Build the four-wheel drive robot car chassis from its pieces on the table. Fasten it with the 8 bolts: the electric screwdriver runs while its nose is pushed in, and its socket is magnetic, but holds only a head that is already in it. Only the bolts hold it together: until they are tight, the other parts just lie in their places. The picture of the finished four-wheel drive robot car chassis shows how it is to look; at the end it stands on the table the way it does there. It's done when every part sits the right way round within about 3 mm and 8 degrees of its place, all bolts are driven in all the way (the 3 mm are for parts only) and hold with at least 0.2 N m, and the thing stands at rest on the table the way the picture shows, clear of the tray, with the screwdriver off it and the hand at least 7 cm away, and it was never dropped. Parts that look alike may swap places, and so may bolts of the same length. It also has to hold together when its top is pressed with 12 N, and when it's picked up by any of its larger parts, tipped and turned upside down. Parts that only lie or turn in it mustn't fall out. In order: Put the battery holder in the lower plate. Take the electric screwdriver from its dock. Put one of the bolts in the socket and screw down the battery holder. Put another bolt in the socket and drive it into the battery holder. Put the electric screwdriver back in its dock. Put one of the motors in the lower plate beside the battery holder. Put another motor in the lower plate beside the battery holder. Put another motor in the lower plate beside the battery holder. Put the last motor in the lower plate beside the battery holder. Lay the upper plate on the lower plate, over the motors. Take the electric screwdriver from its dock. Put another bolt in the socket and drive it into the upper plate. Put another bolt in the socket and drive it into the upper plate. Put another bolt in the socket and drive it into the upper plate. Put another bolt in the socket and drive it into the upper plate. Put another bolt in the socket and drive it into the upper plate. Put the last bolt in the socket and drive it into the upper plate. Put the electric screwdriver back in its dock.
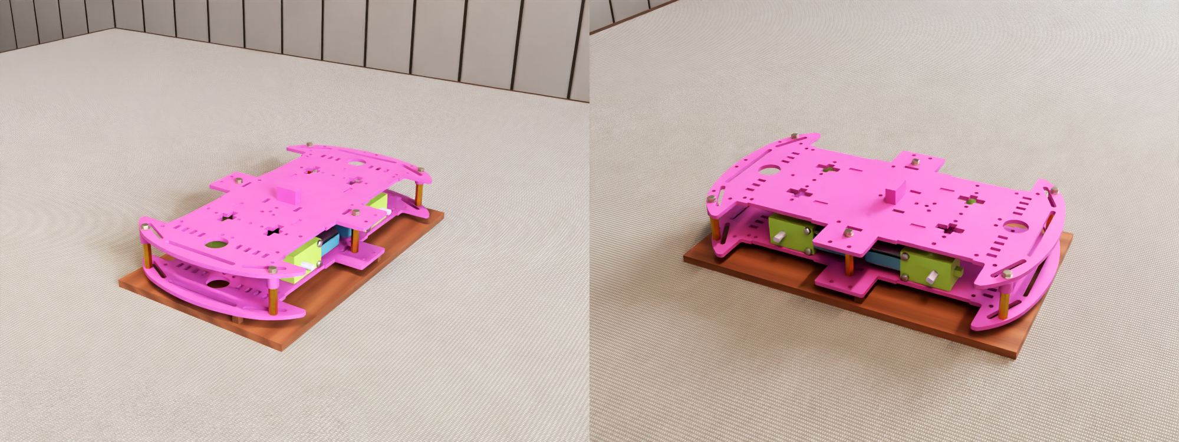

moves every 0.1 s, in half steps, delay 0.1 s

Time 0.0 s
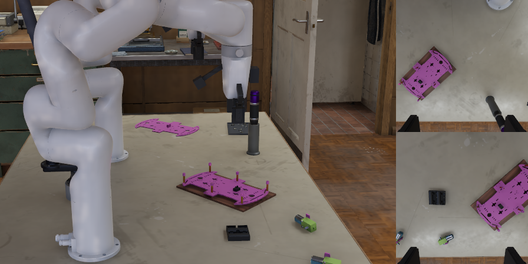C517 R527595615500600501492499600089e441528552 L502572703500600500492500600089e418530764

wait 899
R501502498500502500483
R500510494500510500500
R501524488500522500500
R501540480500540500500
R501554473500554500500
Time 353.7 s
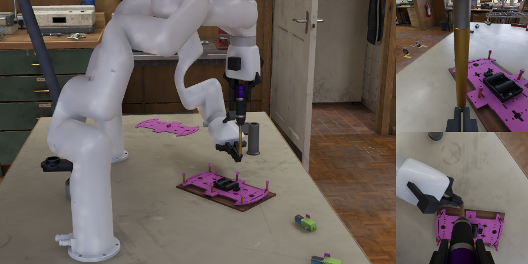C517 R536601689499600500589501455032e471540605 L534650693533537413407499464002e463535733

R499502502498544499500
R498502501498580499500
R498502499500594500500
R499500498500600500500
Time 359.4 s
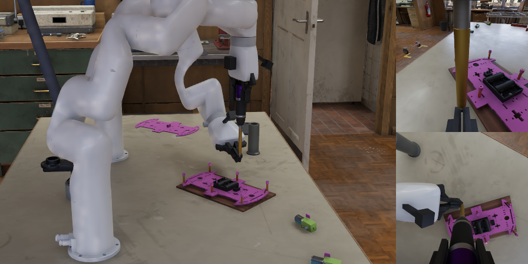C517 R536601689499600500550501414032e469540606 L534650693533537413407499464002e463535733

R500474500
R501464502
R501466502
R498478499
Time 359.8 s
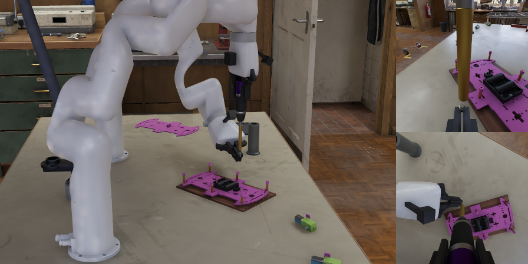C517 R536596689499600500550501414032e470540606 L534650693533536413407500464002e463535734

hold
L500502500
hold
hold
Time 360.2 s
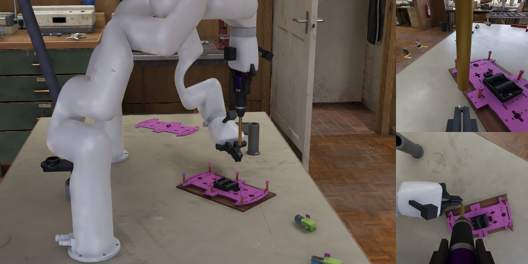C517 R536594689499600500550501414032e470540607 L534650693533536413407499464002e463535734

hold
hold
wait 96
R501508502500498500500
R501518502500496500500
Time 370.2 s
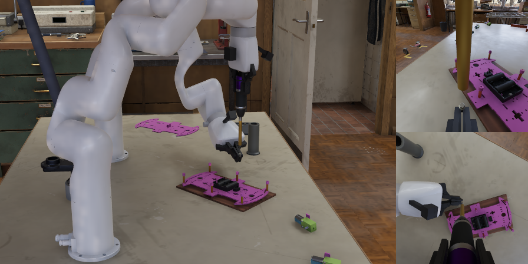C517 R536595689499600500551501414032e470540607 L534650693533536413407499464002e463535734

R502526501
R502524499500498500500
R501518498500498500500
R500512500
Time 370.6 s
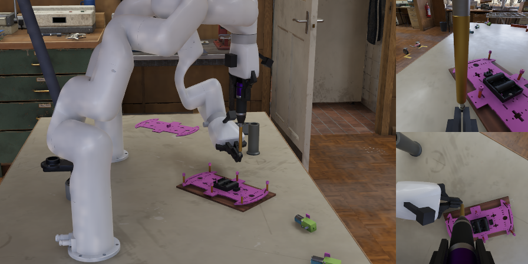C517 R536601689498600500553501415032e470540606 L534650693533536413407499464002e463535734

R499504502
R500502500500496500500 L500498500
R500502500500462500500
R502502501500426500500
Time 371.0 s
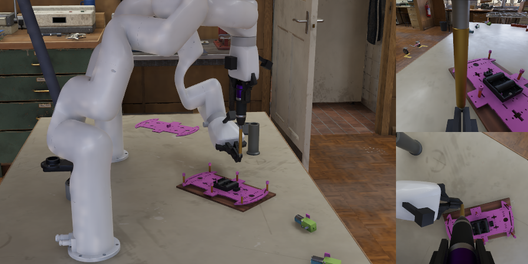C517 R536601689499600500563501422032e470540606 L534650693533537413407499464002e463535734

R499502502500410500500
R498502501500414500500 L500498500
R496502499500470500500
R499502498500538500500
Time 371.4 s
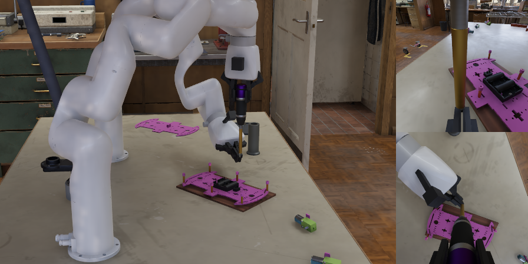C517 R536601689499600500591501458032e471540605 L534650693533537413407499464002e463535734

R501500496499578502500
R501500498499594502500
R500500500500598500500
R499502502500598500500
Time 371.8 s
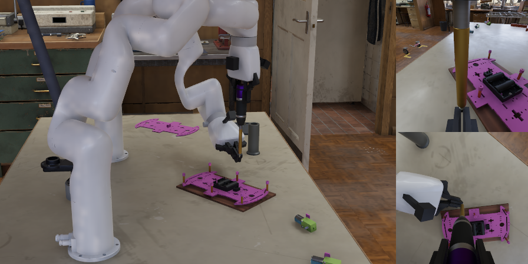C517 R536601689498600500550501413032e470540606 L534650693533537413407499464002e463535734

R500500500500602500500
R501500498500594500500
R498500499500558500500
R498502499498510499500
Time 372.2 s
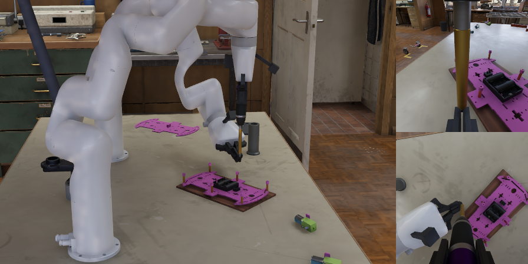C517 R536601689498600501488501401032e468540607 L534650693533536413407499464002e463535734

R498502499500464500500
R501502498500430500500
R502502501500416500500
R501502502498418499500
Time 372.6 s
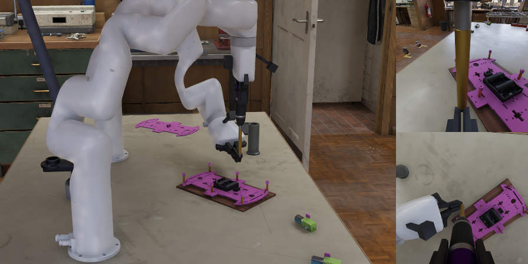C517 R536601689498600501539501408032e469540606 L534650693533537413407499464002e463535734

R502502501500448500500
R501502498500482500500
hold
hold
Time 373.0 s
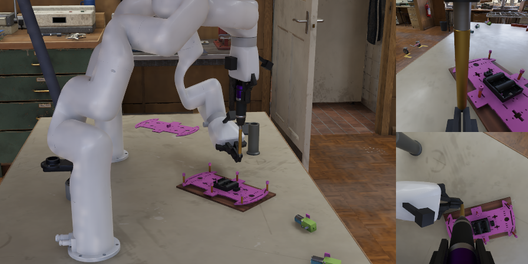C517 R536602689498600501553501415032e470540606 L534650693533537413407499464002e463535734

hold
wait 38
R502500501
R502498501
R500498500
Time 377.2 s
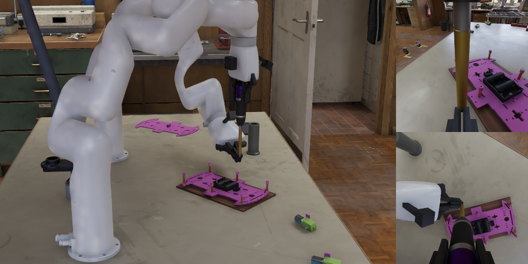C517 R536601689498600500552501415032e470540606 L534650693533537413407499464002e463535734

R498500499500496500500
R498500499500466500500
R498500499498428499500
R498500499498410499500
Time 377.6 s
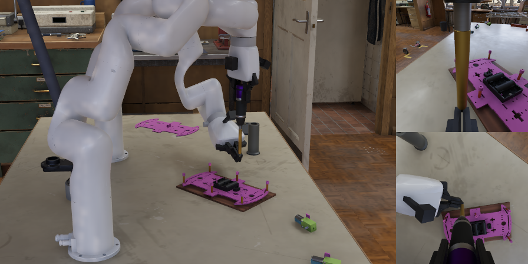C517 R535602689499600500580500440032e470540606 L534650693533536413407499464002e463535734

R501498498499410502500
R502500499499466502500
R502500499500532500500
R502500501498574499500
